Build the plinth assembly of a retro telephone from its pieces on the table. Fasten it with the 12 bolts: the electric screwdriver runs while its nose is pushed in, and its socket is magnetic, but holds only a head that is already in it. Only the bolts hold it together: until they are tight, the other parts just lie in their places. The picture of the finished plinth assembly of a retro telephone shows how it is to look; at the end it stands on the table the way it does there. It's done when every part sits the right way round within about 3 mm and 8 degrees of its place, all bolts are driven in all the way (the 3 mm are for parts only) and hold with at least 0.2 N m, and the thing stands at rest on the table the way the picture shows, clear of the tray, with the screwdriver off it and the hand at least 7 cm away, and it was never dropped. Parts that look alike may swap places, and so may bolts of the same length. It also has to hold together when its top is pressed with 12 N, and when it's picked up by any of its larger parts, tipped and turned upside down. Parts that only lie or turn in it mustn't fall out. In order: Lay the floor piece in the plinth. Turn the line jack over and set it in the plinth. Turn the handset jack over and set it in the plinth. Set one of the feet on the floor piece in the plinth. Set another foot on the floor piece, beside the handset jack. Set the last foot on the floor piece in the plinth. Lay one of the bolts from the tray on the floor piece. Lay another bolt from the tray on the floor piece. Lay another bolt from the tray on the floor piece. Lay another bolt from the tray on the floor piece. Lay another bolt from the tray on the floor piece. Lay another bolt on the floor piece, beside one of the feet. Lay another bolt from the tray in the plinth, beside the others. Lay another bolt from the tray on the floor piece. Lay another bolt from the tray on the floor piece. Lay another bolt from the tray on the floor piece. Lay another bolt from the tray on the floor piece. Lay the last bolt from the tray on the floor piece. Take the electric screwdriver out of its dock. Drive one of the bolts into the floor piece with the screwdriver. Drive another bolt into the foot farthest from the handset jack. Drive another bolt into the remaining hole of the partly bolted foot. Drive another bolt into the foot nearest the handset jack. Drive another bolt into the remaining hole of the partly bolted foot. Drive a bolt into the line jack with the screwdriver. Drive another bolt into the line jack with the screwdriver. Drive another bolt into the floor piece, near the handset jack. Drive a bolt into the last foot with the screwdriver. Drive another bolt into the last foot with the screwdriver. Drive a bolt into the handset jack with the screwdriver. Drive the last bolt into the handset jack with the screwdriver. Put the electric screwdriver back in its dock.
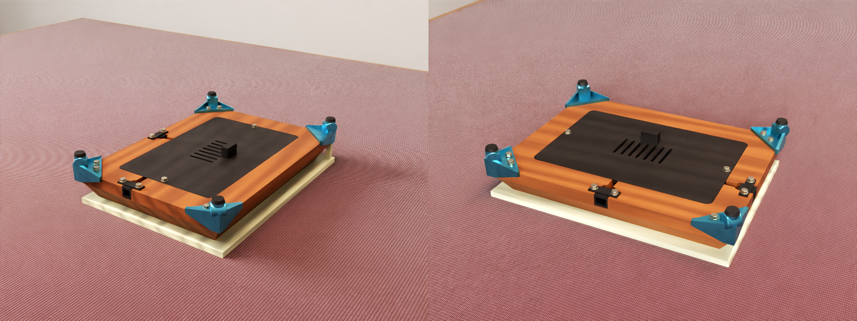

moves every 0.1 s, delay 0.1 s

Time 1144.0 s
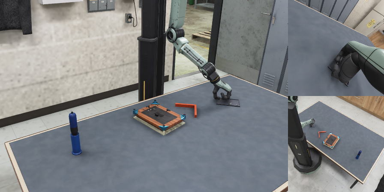C525 R632699667499600506600501502002t522541628i524571630m508553590r486548579e555601716

Rt500504500i500495500
Rt500503500i500495500
Rt500503500i500495500
Rt500504500
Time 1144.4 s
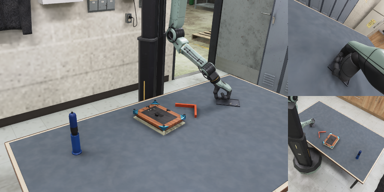C525 R632699667499600506600501502000t522547629i525565630m508553590r486548579e555601715

Rt500501499i500499499m500500499
Rt500501499i500498499m500500496r500500497
Rt501502499r500500496
Rm500500496
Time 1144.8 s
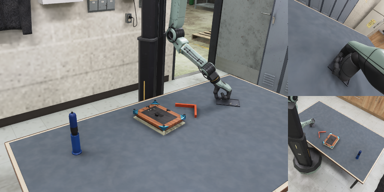C525 R632699667499600506600501502000t522548628i525564630m508553588r486548579e555601715

Rm500500496r500501497
Rt500502499
Rr500501498
Rm500500499
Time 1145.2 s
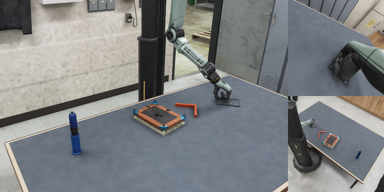C525 R632699667499600506600501502000t522548629i525564630m508553583r486549574e555601715

hold
R500500500
R500497500
R500495500
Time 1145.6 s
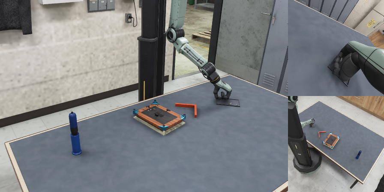C525 R632699667499600506600501502000t522548628i525564630m508553582r486550573e555601715

R500494500
R500495500
hold
hold
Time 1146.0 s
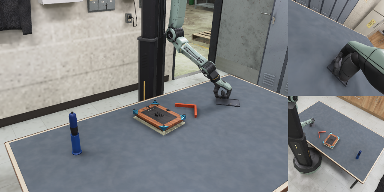C525 R632696667499600505600501502000t522548628i525563630m508553582r486550573e554601716

hold
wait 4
R499498499
R495489497500502500500
R490481492500505500500
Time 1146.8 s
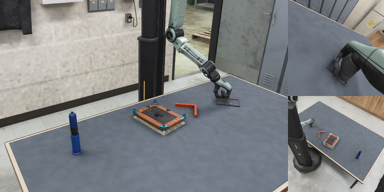C525 R632695667499600505600501502000t522548628i525563630m508553582r486550573e554601716

R483478481500509499500m500500501r500500501
R479479470500513500500
R479483462500514500500t500501500
R483487457499513500500m500500501
